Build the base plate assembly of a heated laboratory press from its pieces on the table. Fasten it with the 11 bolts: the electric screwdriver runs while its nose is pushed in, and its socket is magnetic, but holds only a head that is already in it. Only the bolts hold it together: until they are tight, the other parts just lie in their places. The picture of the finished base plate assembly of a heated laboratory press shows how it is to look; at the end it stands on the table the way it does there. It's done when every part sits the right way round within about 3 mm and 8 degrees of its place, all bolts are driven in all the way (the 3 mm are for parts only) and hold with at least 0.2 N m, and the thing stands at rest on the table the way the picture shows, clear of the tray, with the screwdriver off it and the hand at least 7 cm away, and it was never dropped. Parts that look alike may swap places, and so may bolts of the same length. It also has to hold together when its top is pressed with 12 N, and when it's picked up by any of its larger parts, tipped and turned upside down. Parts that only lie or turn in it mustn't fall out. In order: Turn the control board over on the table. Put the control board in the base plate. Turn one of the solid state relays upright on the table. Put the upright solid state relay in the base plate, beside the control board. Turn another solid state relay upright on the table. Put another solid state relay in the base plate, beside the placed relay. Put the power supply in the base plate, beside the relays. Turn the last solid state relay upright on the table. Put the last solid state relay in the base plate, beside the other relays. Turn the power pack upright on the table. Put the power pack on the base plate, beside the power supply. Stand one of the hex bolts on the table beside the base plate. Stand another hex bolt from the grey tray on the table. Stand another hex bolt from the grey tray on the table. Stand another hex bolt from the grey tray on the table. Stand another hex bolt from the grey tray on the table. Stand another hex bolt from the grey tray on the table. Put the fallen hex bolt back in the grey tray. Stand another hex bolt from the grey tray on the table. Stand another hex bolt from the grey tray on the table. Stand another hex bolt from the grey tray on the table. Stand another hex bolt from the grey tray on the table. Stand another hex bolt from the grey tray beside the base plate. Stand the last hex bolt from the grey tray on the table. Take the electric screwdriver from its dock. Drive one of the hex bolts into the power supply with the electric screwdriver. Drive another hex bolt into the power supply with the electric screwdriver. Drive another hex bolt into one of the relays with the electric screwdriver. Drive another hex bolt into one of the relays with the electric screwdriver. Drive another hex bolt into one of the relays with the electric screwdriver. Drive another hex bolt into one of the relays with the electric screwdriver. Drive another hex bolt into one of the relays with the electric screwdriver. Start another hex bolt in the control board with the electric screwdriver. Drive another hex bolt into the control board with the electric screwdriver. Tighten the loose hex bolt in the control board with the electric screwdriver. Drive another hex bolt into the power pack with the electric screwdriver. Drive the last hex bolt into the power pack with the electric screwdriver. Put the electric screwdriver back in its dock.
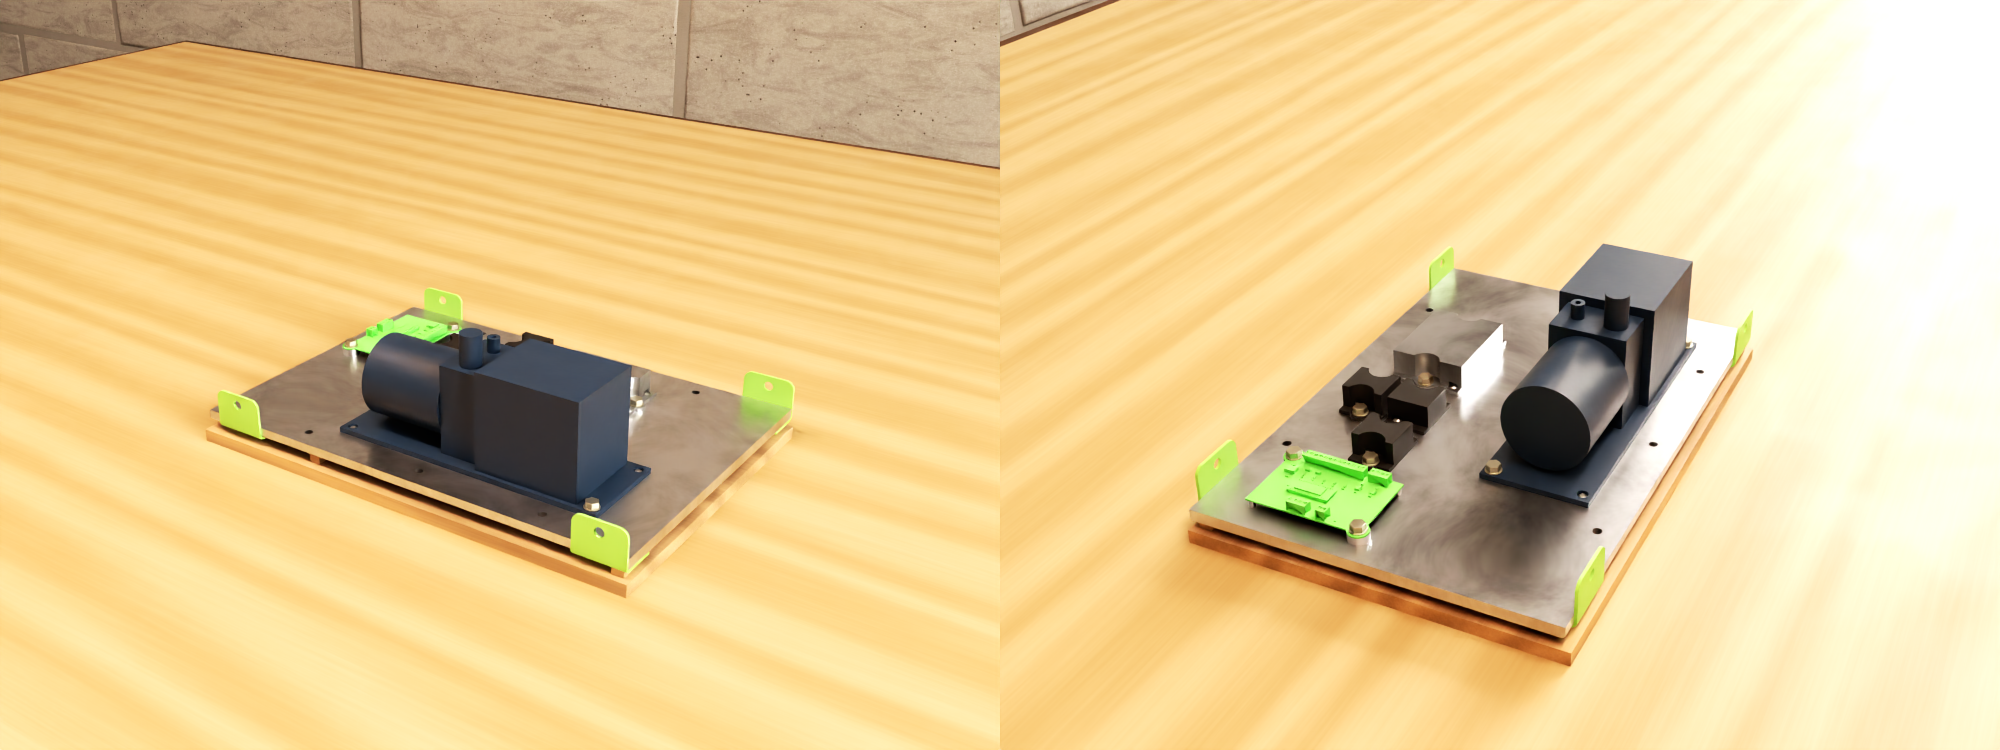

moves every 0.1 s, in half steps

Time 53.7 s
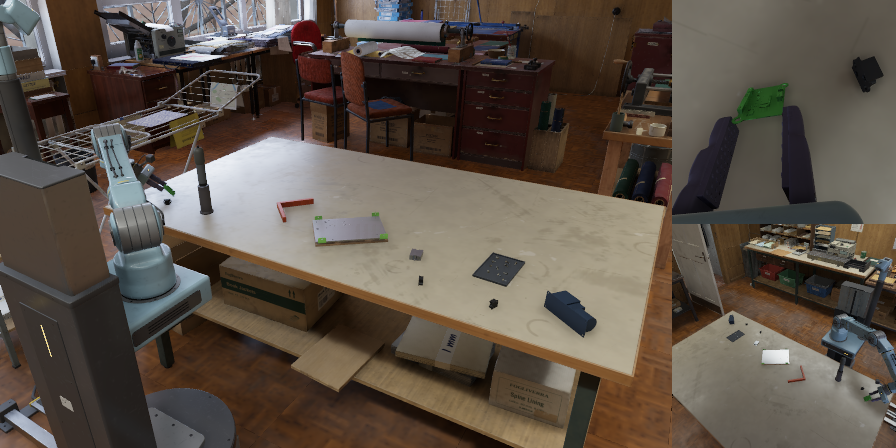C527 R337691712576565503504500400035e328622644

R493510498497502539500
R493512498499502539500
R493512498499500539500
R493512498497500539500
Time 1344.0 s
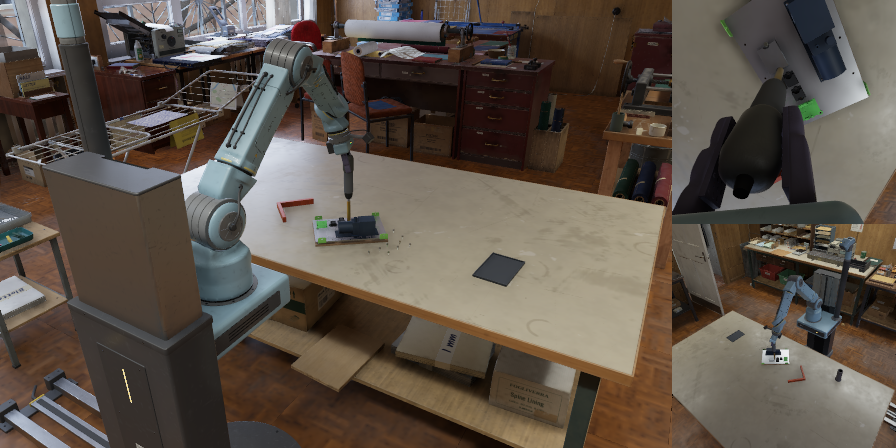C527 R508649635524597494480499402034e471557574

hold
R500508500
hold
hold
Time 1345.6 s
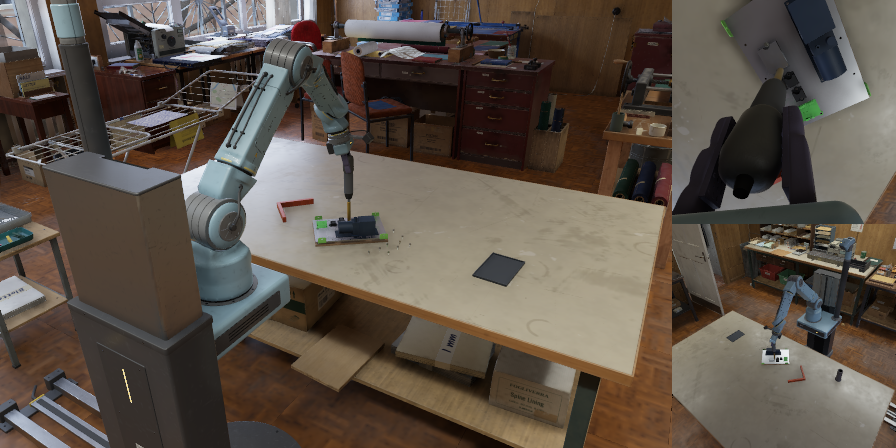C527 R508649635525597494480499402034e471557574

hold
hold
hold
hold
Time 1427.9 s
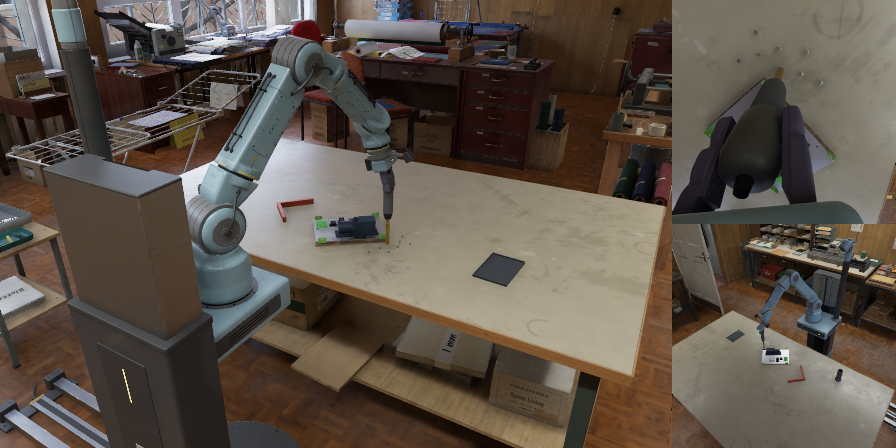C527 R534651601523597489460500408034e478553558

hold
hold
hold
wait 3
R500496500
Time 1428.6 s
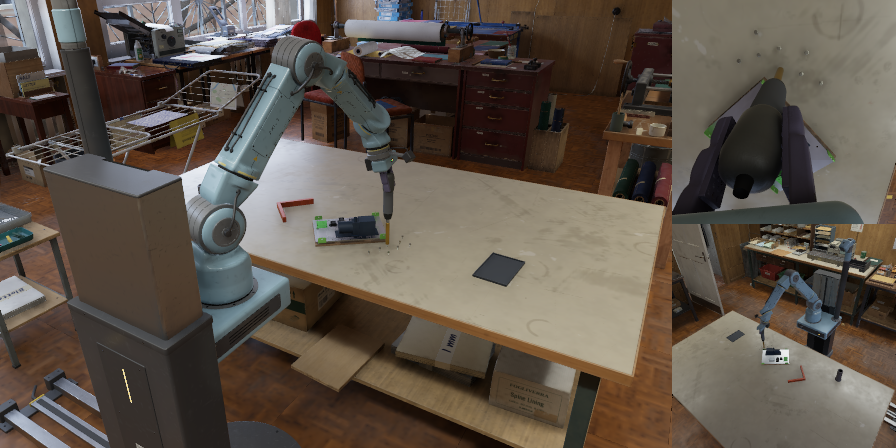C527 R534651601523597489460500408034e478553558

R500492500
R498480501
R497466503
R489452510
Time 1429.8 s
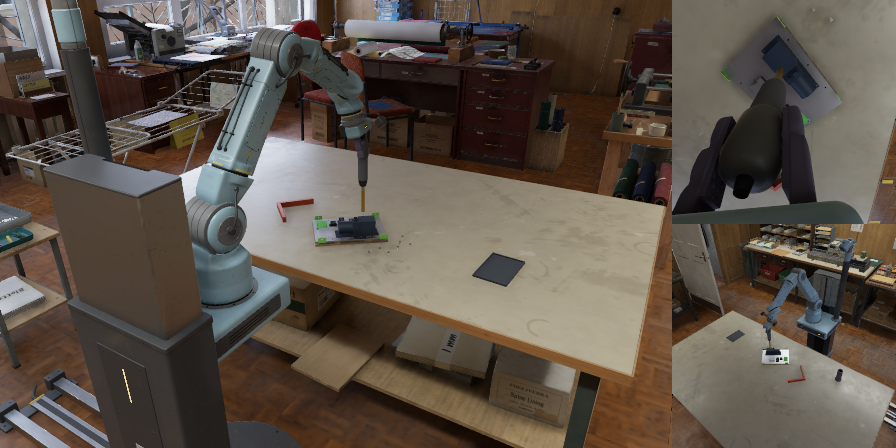C527 R516632621523597489460499408034e466549562

R446528556
R455542546
R467550537
R479546525
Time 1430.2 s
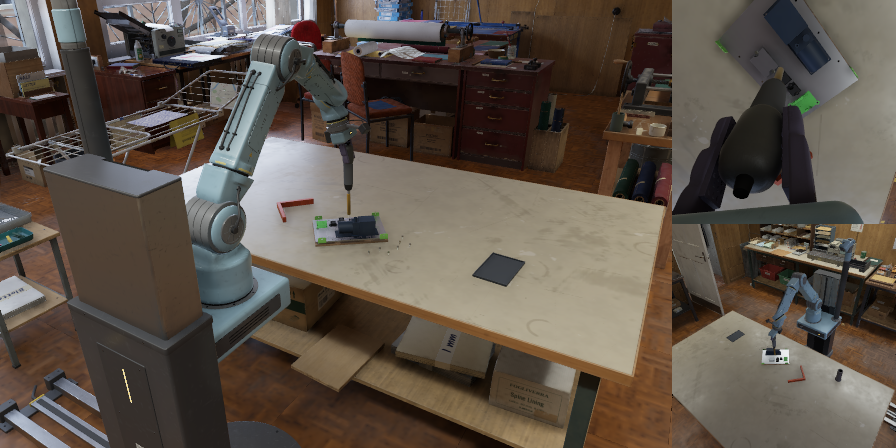C527 R506641631523597489460499408034e464554571

R488534513
R495518504
R498506501500498500500
hold
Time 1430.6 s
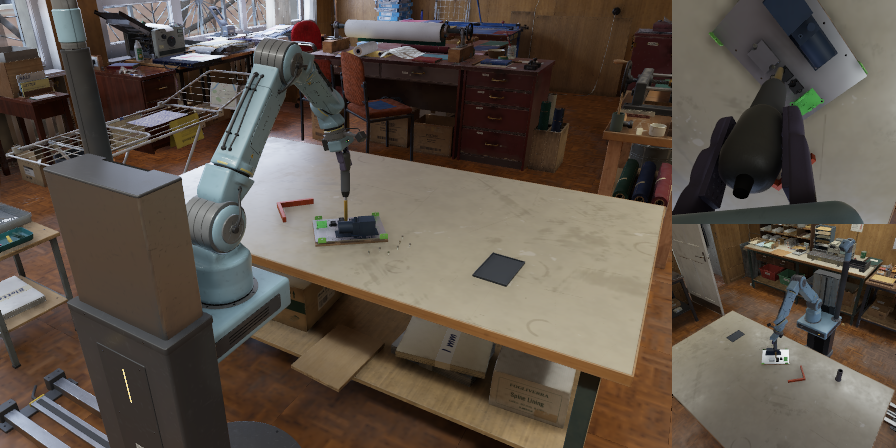C527 R504647633523597489460499408034e465556574

hold
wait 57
R498500501
R496500501
R496500501
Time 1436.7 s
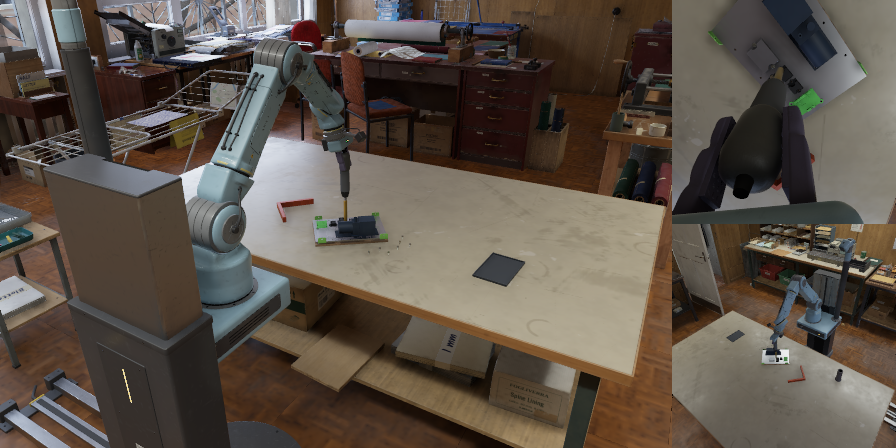C527 R504647633523597489461499408034e465556574

hold
hold
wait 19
R502498499
hold
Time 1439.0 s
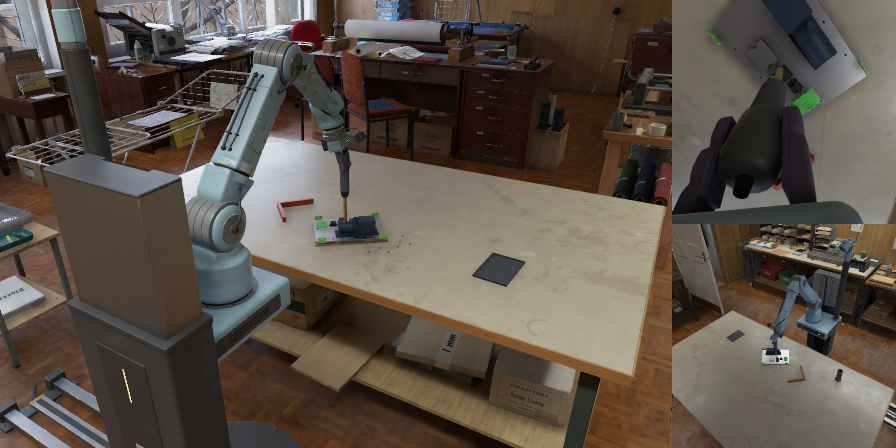C527 R504647633523597489461499408034e465556574

hold
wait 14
R497496499
hold
hold
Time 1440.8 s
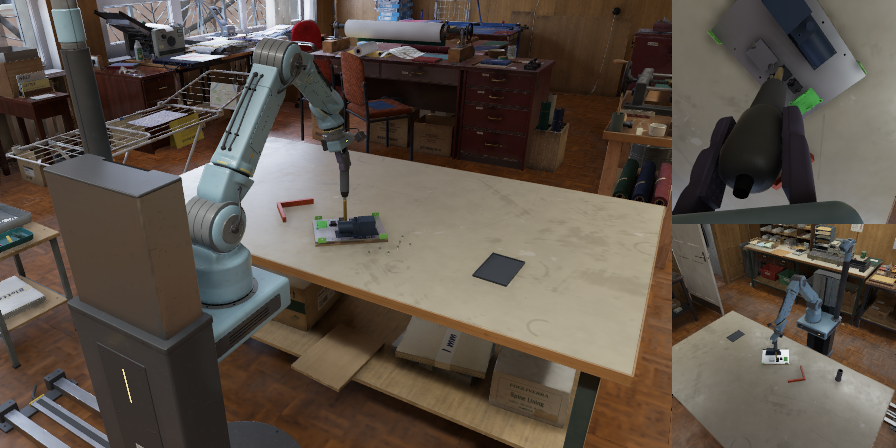C527 R504647633523597489461499408034e465556574

hold
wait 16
R500504500e496510499
R500510500
R500510500e497516499
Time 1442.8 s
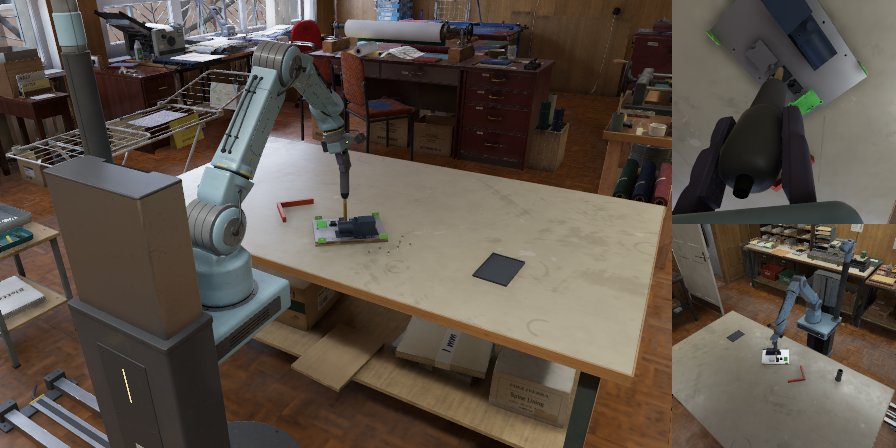C527 R504648633523597489461499408034e464557574

hold
hold
hold
hold
hold
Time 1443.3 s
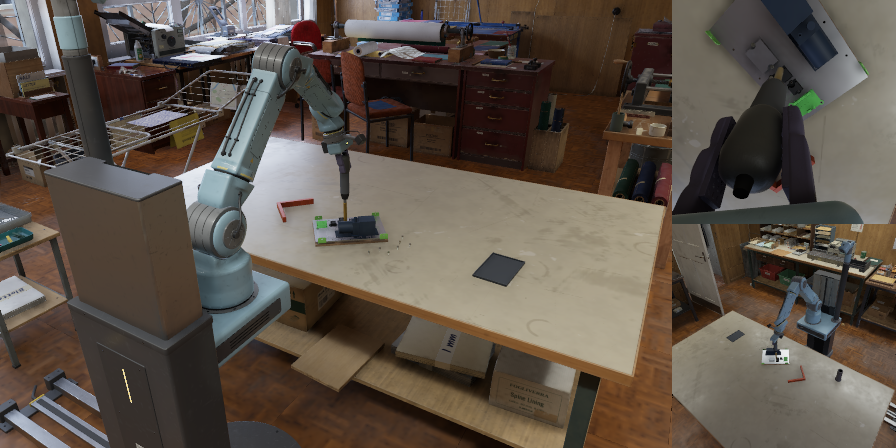C527 R504648633523597489461499408034e464558574

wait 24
R500502500
R500504500
R500506500
R500508500
hold
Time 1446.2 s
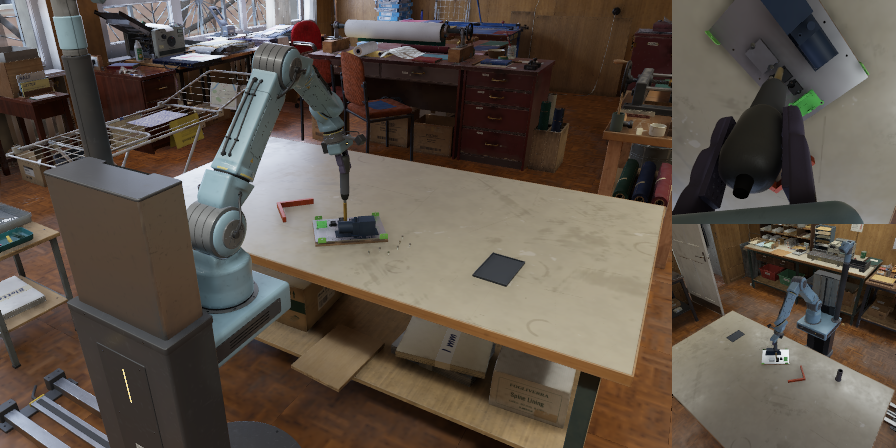C527 R504649633523597489461499408034e464559574

R500506500
R500506500
R500508500
hold
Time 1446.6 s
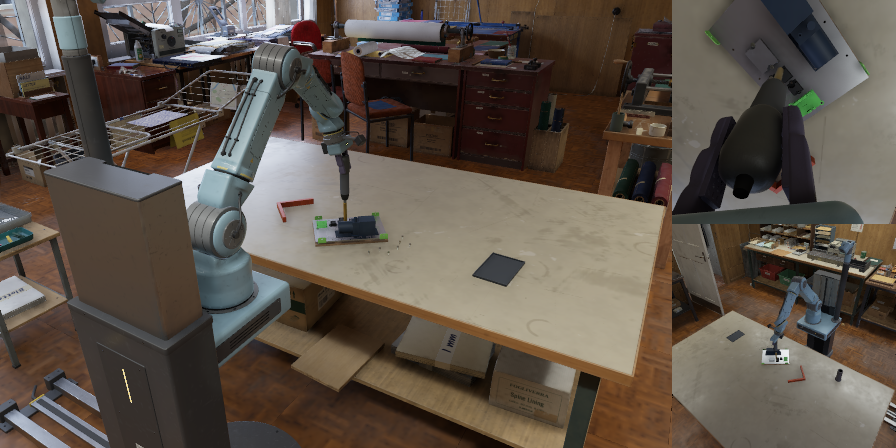C527 R504649633524597490461500408034e464559574

hold
hold
R500508500
hold
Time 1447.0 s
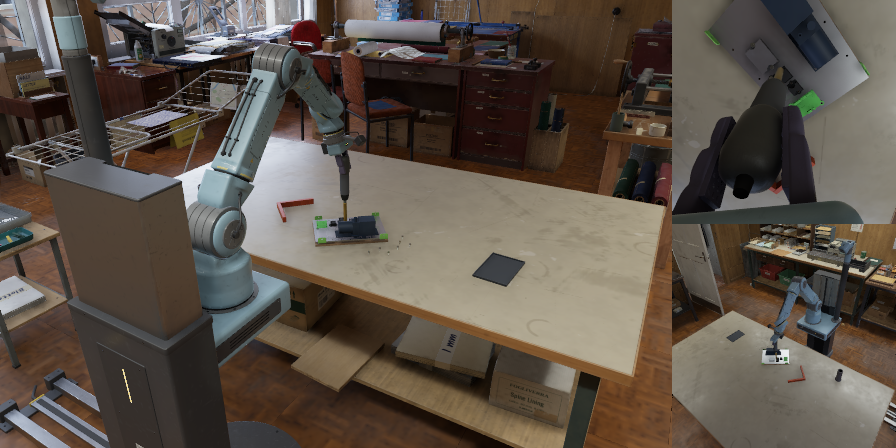C527 R504649633524597489461500408034e464559574

hold
hold
R500508500
hold
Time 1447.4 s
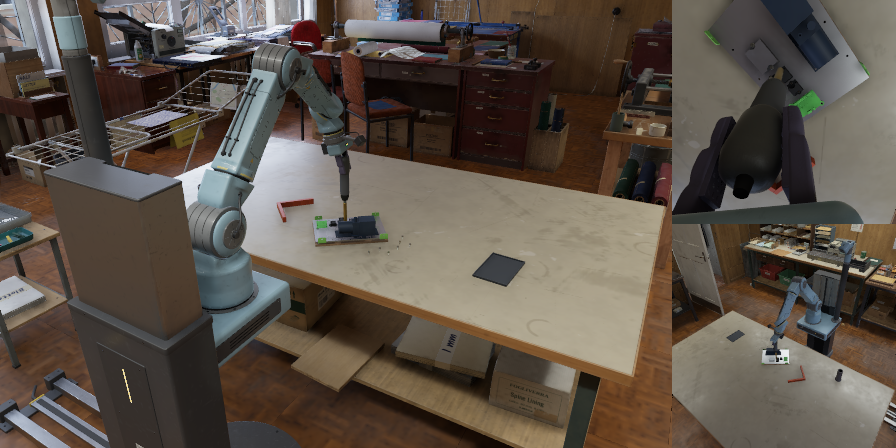C527 R503649633524597489461500408034e464559574

hold
hold
R500508500
hold
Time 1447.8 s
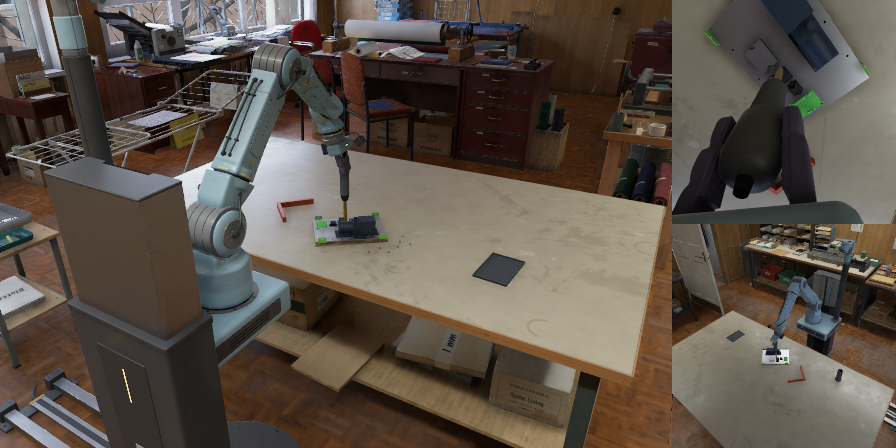C527 R503650633524597489461500408034e464559574

hold
hold
R500508500
hold
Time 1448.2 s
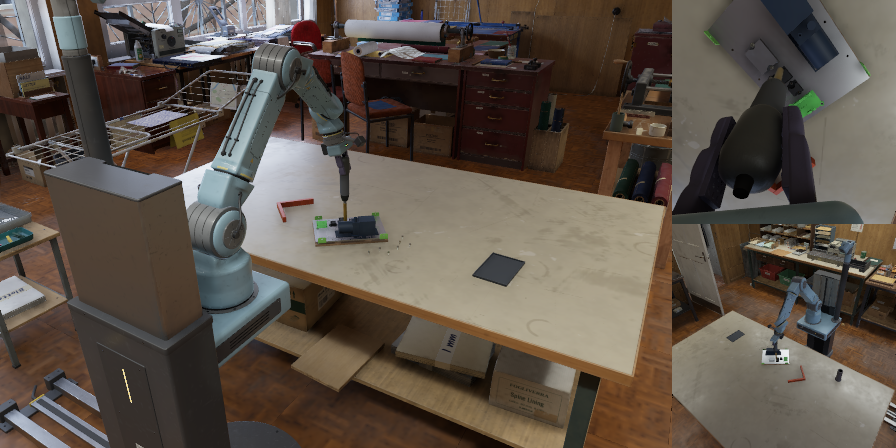C527 R503650633524597490461500408034e464559574

hold
hold
R500508500
hold
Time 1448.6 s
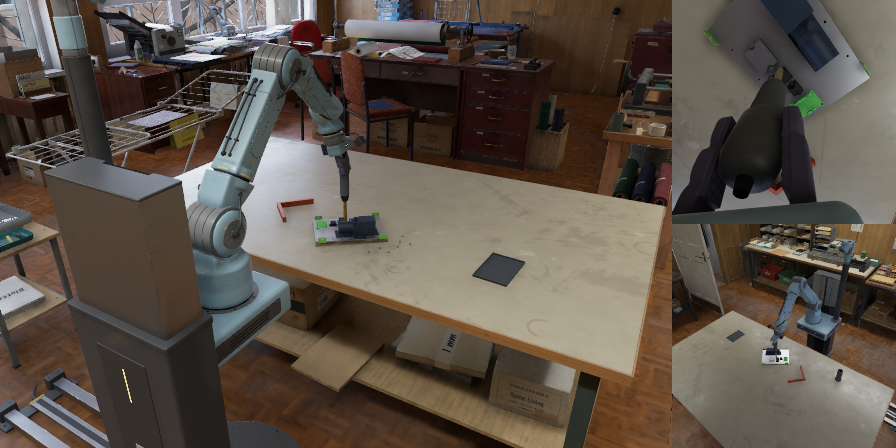C527 R503650633524597490461500408034e464559574

hold
hold
R500508500
hold
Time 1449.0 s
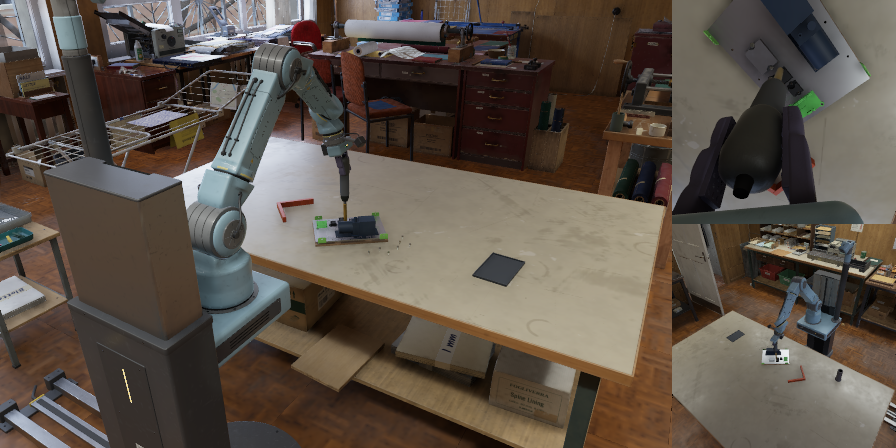C527 R503650633524597490461500408034e464559574

hold
hold
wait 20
R503502501
R503496501
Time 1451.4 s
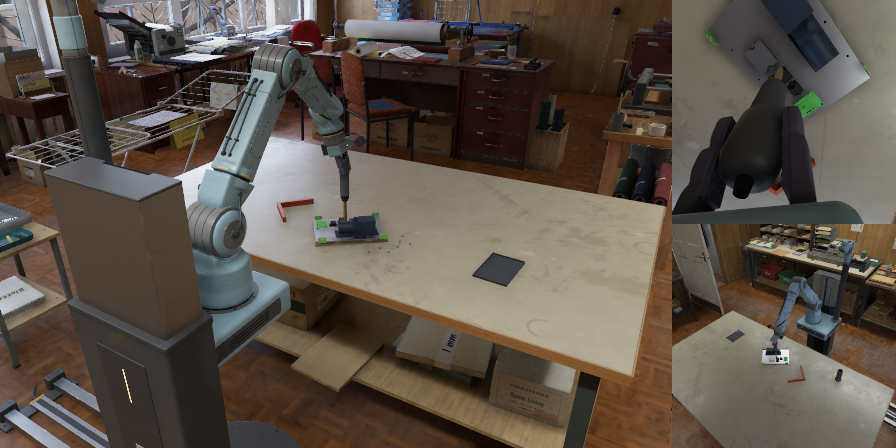C527 R504650633524597489461499408034e464559574

hold
R502504499
R502510499
R502514499
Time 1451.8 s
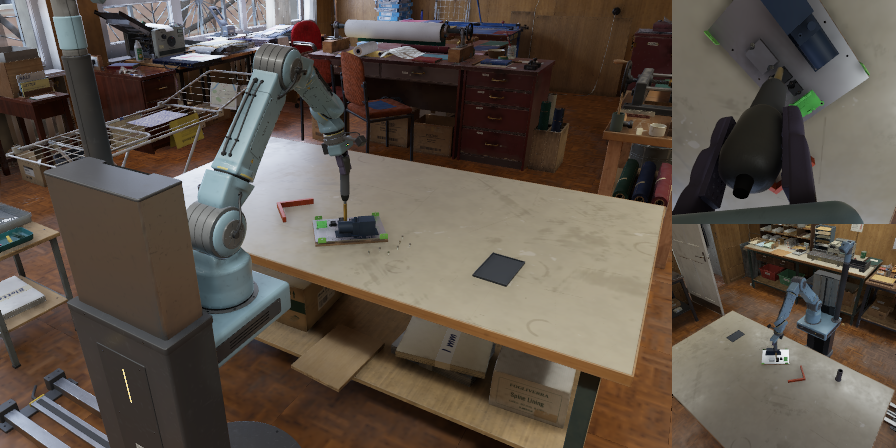C527 R504650633523597489461499408034e464559574

hold
R500508500
hold
hold
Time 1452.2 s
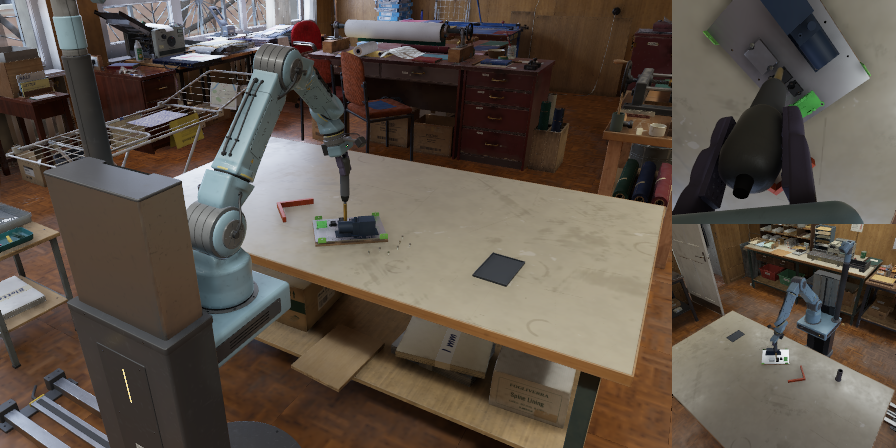C527 R504650633523597490461500408034e464559574

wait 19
R503504501
R502500499
R500498500
R500494500
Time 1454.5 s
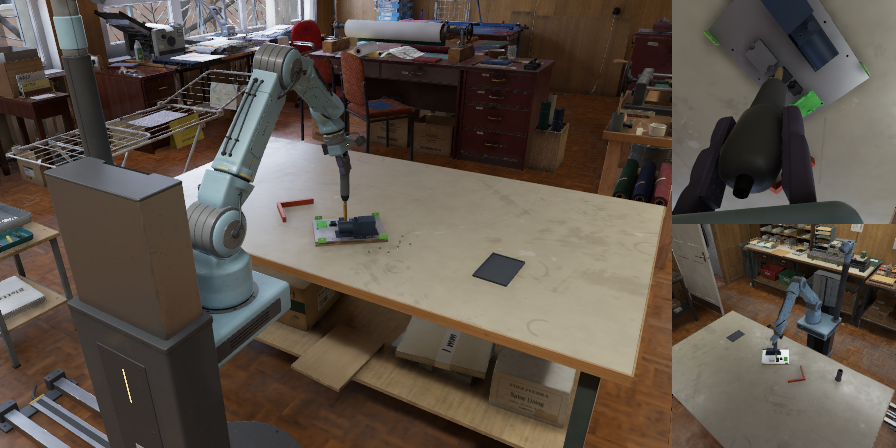C527 R504649633523597490461500408034e464559574

R500490500
R500478500
R498464501
R498460501
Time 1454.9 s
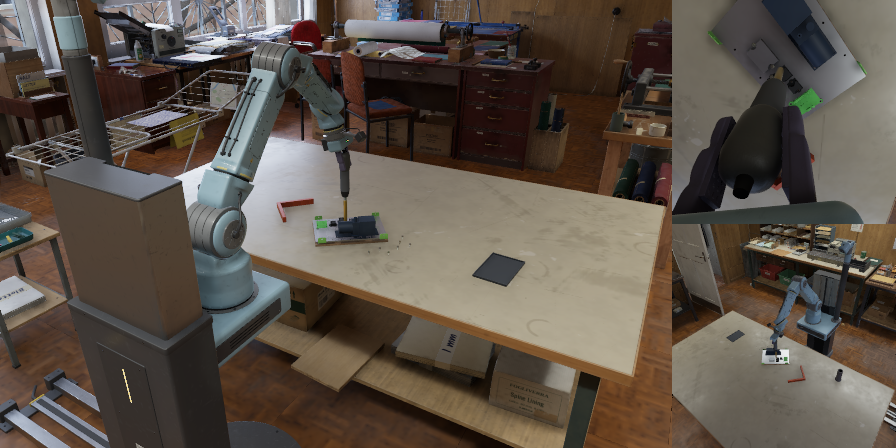C527 R504645633523597489461499408034e463558573

R501460502
R500466500
R500478500
R500486500
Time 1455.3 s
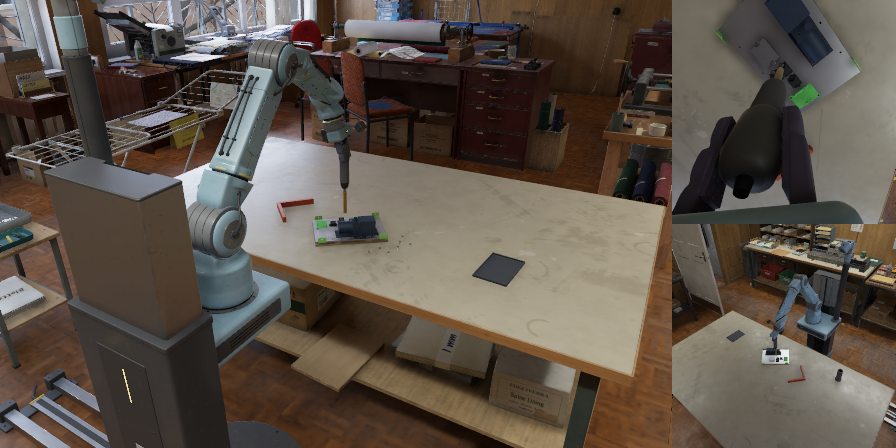C527 R504639633523597489461499408034e462556571

hold
R500498500
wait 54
R501496497
R506488492
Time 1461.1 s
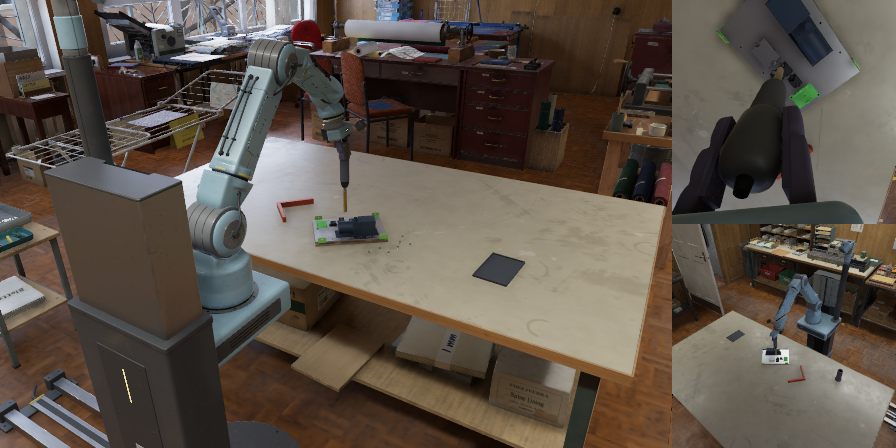C527 R504638633523597489461499408034e462555570

R511478483500496500500
R524470466500492500500
R538470446500490500500
R548478432502488499500
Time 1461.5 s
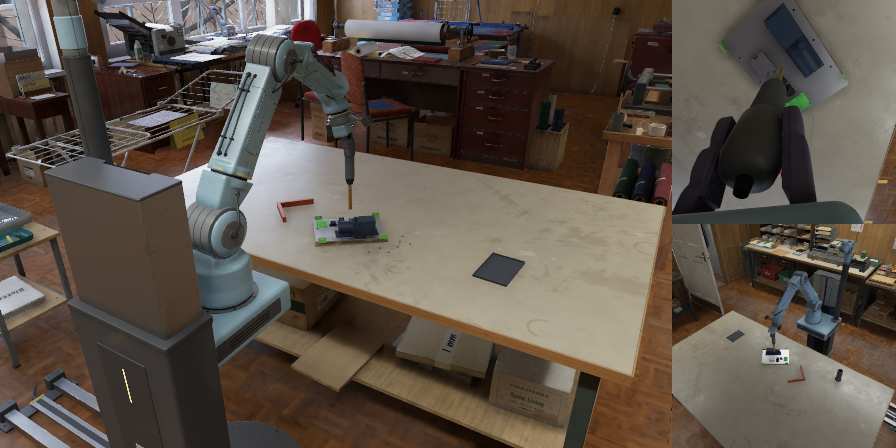C527 R509633626524597490465499406034e462552564

R551490429500484500500
R552504426500484500500
R551516429500486500500
R548528432500486500500
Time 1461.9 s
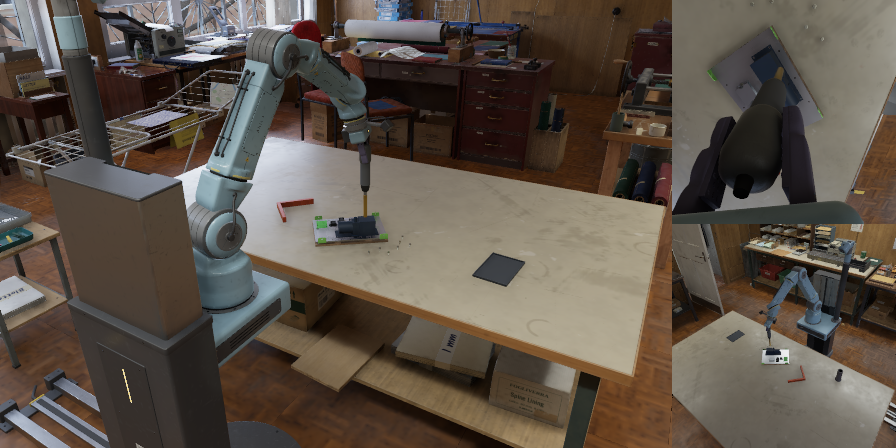C527 R520634610525597493477499403034e465548554

R544540440500488500500
R536554451500490500500
R525558463500492500500
R513548478
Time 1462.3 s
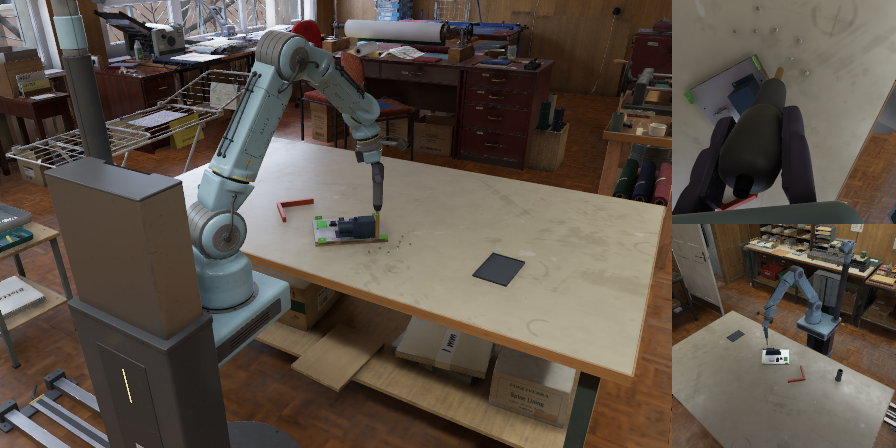C527 R528645599525597495484499401034e471549551

R507530489502498499500
R501512497
hold
hold
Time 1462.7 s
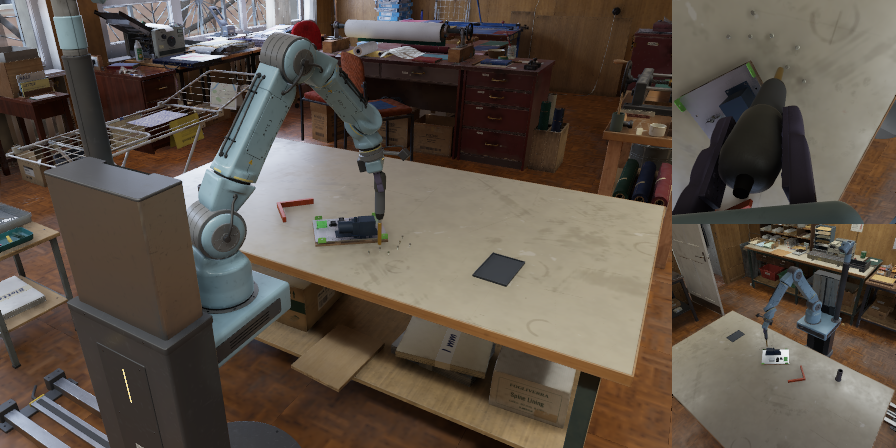C527 R529649597525597496485500401034e472551551

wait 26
R499498498
R500498494
R500500489
R500500487
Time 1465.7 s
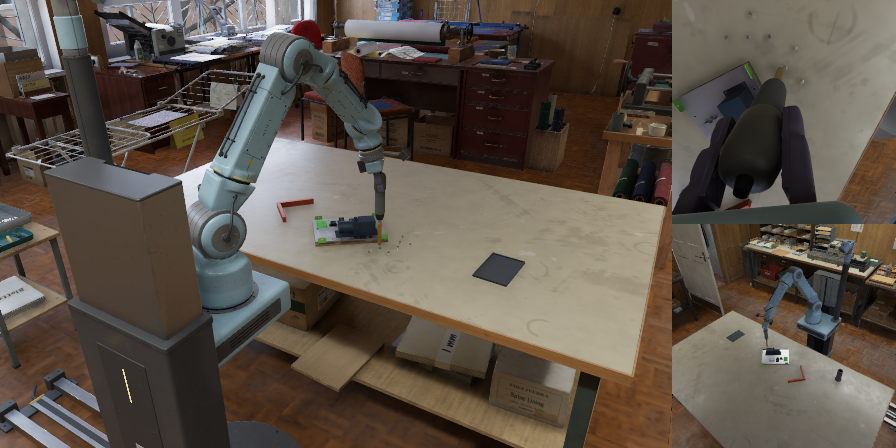C527 R529650596525597496485500401034e472550551

R500500489
R499502492
hold
R499498498
